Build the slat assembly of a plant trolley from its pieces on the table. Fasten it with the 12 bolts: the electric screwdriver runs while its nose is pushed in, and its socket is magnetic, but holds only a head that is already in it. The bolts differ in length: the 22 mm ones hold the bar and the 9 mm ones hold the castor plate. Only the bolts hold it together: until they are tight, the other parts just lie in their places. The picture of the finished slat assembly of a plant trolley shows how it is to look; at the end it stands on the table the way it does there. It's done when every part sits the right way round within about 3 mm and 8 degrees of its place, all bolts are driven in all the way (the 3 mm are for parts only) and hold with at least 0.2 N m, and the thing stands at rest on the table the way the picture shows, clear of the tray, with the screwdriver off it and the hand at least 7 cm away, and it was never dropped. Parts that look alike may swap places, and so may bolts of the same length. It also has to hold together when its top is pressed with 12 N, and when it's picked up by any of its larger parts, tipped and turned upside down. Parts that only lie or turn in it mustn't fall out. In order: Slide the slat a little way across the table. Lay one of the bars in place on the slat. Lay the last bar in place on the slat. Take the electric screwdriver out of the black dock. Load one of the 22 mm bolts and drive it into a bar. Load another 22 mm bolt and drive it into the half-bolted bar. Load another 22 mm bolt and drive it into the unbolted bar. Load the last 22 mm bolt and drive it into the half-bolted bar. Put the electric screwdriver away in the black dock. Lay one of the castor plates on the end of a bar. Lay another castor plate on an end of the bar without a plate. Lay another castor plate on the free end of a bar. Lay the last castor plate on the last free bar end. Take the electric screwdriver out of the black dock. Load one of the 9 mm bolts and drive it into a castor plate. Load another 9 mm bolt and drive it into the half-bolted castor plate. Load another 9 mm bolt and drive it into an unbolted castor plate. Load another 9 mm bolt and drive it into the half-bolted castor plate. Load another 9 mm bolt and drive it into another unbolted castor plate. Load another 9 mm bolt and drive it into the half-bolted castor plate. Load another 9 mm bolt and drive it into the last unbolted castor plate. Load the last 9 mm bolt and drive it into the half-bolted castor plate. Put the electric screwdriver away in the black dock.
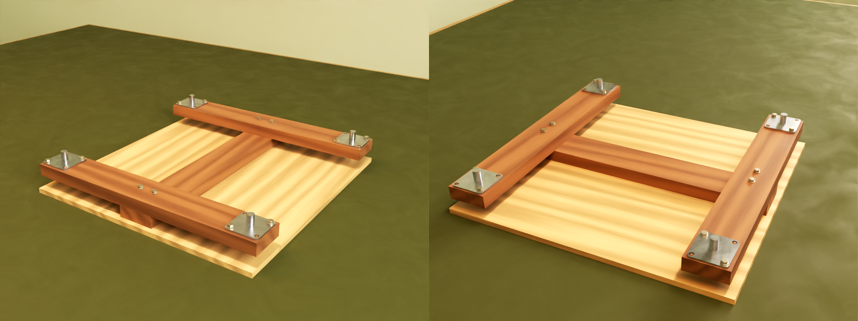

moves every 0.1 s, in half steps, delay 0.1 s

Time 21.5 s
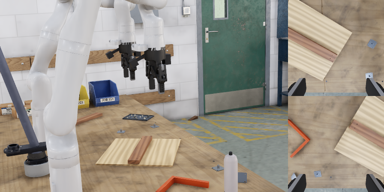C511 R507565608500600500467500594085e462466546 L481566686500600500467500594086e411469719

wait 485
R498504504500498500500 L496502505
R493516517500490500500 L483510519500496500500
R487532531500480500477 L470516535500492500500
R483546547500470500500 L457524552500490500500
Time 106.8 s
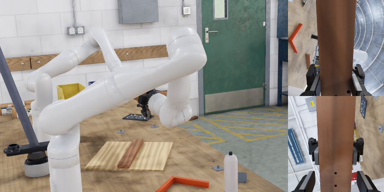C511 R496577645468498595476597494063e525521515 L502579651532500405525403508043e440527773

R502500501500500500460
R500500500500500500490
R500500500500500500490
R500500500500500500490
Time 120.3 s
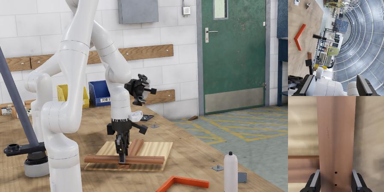C511 R474628612500600500481500402043e451477592 L498579664532500405525403508062e431523778

R500504500
R500504500
R500504500
R500504500
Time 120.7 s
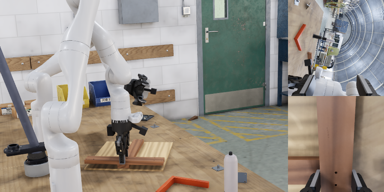C511 R474629612500600500481500402043e451477592 L498579664532500405525403508062e431523778

hold
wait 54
R500504500500500500517
hold
hold
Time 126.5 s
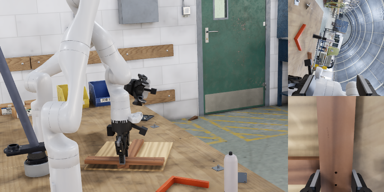C511 R474629612500600501481501402043e451477592 L498579664532500405524403508062e431523778

hold
R500498500
R500492500
R500484500
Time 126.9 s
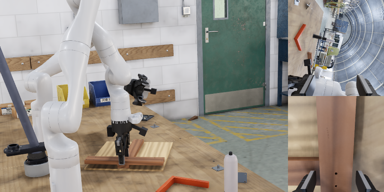C511 R474629612500600500481501402060e451477592 L498579664532500405525403508062e431523778

R500476500
R500470500
R500460500
R506450492500498500500
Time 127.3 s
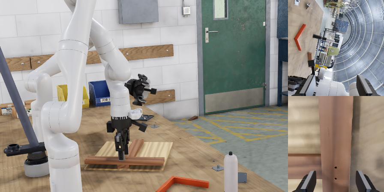C511 R474625612500600501481501402060e448475589 L498579664532500405524403508062e431523778

R516440467500492500500
R524444441497486501500
R532466422497482501500
R538488414500480500500e512486451
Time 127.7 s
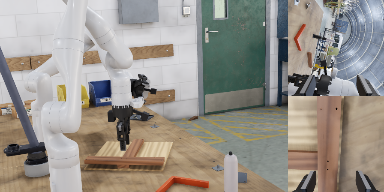C511 R478612604500600501489501401060e446467572 L498579664532500405524403508062e430523778

R537496411500480500500
R537496416500480500500
R534496417498482499500
R533494419498482499500
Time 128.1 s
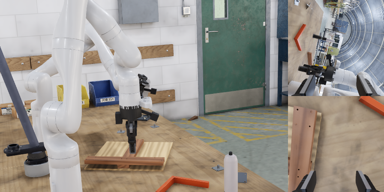C511 R485611587500600501502501400060e448466564 L498579664532500405525403508062e430523778

R532494418498482499500
R529496419500482500500
R525496419500482500500e514496460
R522496420498482499500e513496453
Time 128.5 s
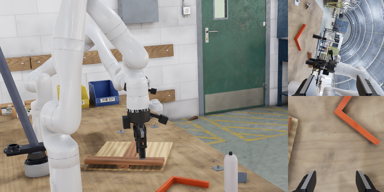C511 R493610567500600501518501402060e451464554 L498579664532500405525403508062e430523778

R520496420498482499500
R516496418498482499500e507498457
R513494417500482500500
R512494414500480500474e503498456
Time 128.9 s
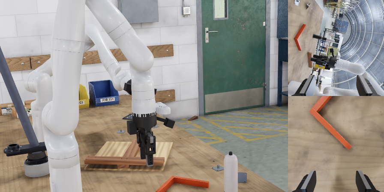C511 R496609550500600501532501405060e453464545 L498579664532500405524403508062e430523778

R508496412498480499500e501500455
R504498411498480499500
R501496414500482500500e497500460
R496496416499484502500e496502457
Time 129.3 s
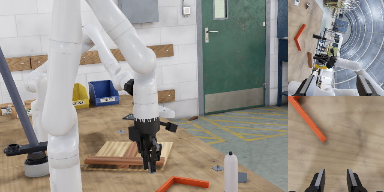C511 R498608532500600501545501411034e452464536 L498579664532500405524403508062e430523778

R493494413498482499500e492502458
R490496414500482500500e489502459
R487496417500482500500e490502457
R485496416500482500500e488504456
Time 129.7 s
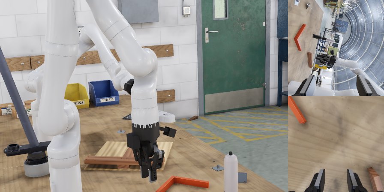C511 R496607514500600501557501418034e450464527 L498579664532500405524403508062e430523778

R481496414497482501500e485506453
R480496412497482501500
R478496411500482500500
R477496408500482500500
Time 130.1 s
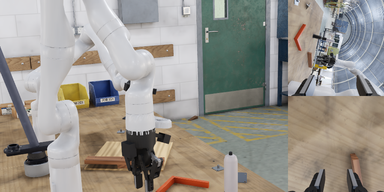C511 R493606498500600500567500426034e448465519 L498579664532500405524403508062e430523778

R478498407500480500500
R481514414500482500500e498516443
R484536429499484502500
R488548456499490502500
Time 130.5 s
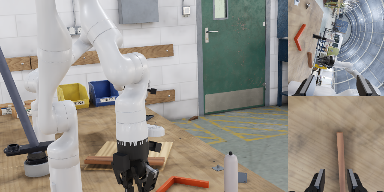C511 R488607476500600501578501438034e447469505 L498579664532500405524403508062e430523778

R496548479
R499532497
R501514503498500499500
hold
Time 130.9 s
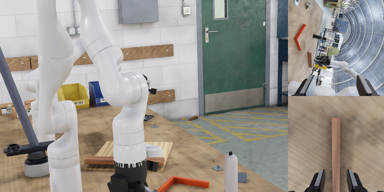C511 R487616472499600501580501440034e450472499 L498579664532500405525403508062e431523778

hold
hold
hold
hold
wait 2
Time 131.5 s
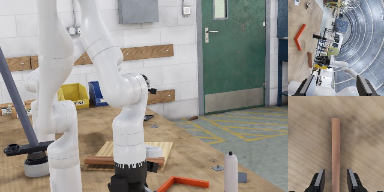C511 R487616472500600500580500440034e450472499 L498579664532500405525403508062e431523778

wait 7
R500512500
R500532500
R499544502
R500542500
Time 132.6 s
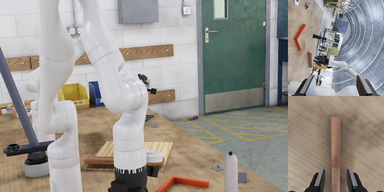C511 R487621472500600501580501440034e454474495 L498579664532500405525403508062e431523778

R500534500
R500528500
R502526501
R500526500
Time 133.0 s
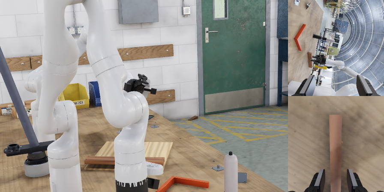C511 R487627472500600500580500440034e457477491 L498579664532500405525403508062e430523778

R499520502
hold
hold
R500500500500500500466
hold
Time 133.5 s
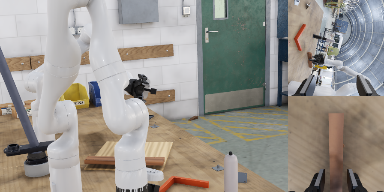C511 R487631472500600500580500440034e460479489 L498579664532500405524403508062e430523778

hold
hold
hold
hold
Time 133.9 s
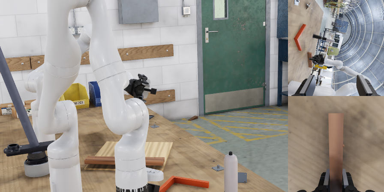C511 R487631472500600500580500440014e460479489 L498579664532500405525403508062e431523778

hold
hold
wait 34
R500498500
R501480498 L494490504509500504500
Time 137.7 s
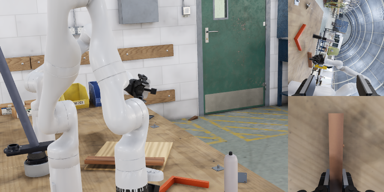C511 R487631472500600501580500440014e460479489 L498579664532500405525403508062e431523778

R501458498 L485478509520500508500
R501438503500498500500 L479466513532500511500
R498430510501494503500 L474462515538500513500
R500428522501488503500 L473458513540500514500
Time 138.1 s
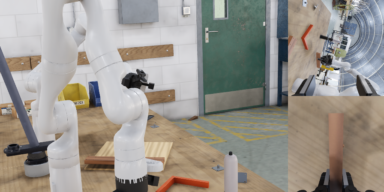C511 R487623472500600501580500441014e454475494 L495575666532515406529405495062e424505770

R500434537503482503500 L474462511542500513500
R500440552505478504500 L479468504539500512500
R500448569507470505500 L490486487525502508500
R500458584507462505500 L502504475513502505500
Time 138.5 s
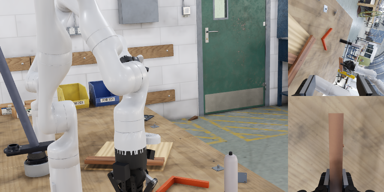C511 R487608480498600502587503451014e446468507 L490566668530544415538413469062e408477744

R499468592508458506500 L504508480
R501472593510458506500 L503502493502500501500
R498474594510458506500
R500474595511458505500
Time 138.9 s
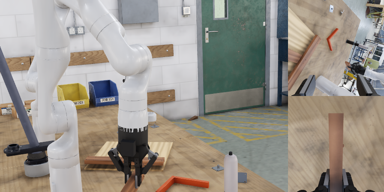C511 R487600502492599507598509483014e442464521 L490567665528550418541416463062e409475738

R498474594511458505500
R498476594512458503500
R501476593512460503500
R501474593514460503500
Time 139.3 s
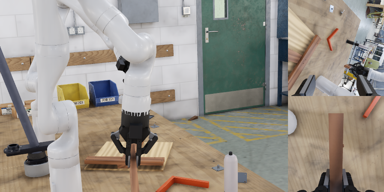C511 R486594522487599511598511515014e439463528 L490567665528550418540416463062e409475738

R501472593514458502500
R498472594515458500500
R500474595515460500500
R500476595515460500500
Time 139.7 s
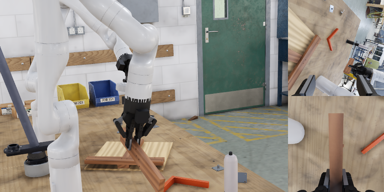C511 R486588542482597516589509545014e438462532 L490567665528550418540416463062e409475738

R498474594515460500500e512502486
R501474593518460499500
R501474593518460499500
R500474595518460499500
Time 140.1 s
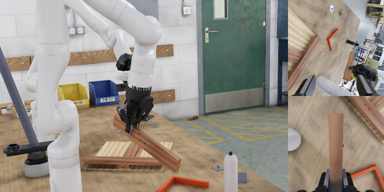C511 R486583562477595520571502570014e441463529 L490567665528550418540416463062e409475738

R499474597518460499500
R501474593519460497500
R499474592519462495500
R499474592519462495500
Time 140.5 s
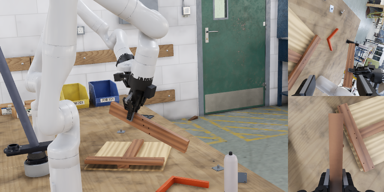C511 R486578581472593524550493586014e450464525 L490567665528550418541416463062e409475738

R501472593519462495500
R502472594519462495500
R500474595520464493500
R499474592522464494500
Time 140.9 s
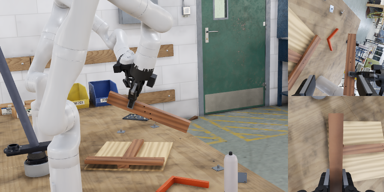C511 R485571603467590529520477595014e469469523 L490567665528550418541416463062e409475738

R498474594522464494500
R501474593523464492500
R499474592523464492500
R499478591523466492500
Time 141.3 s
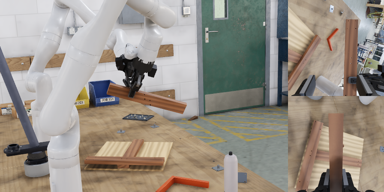C511 R485566623463587533492461592014e485476529 L490567665528550418541416463062e409475738

R491496585518472492500
R485516574516478493500
R481528551510488496500
R485528526
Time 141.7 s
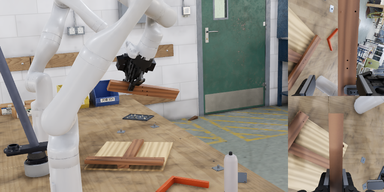C511 R482566641459584536472451582014e496482538 L490567665528550418541416463062e409475738

R490518509
hold
hold
hold
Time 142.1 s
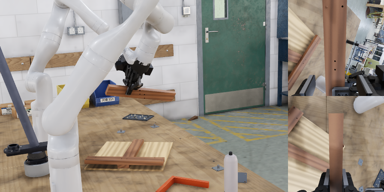C511 R481569643460584537472450582014e496483539 L490567665528550418540416463062e409475738

hold
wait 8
L501502498
L503508486
L505516472
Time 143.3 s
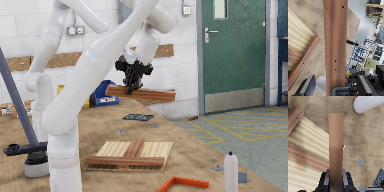C511 R481569643460584537472450582014e496483539 L490567664528550418540416463062e410475739

L508522464
L511524463
L510522465499500497500
L508518471
